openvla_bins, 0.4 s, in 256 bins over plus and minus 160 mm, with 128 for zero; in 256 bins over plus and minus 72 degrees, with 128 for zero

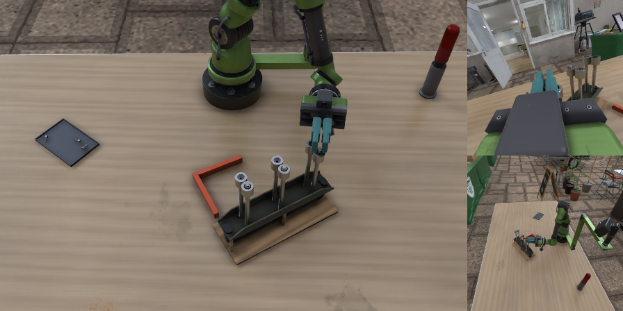R 173 -24 963, -19 71 -68, -98 -10 17, 8. Camera 956, -2 -63 -78

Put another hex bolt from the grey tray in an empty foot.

128 129 129 128 128 128 63
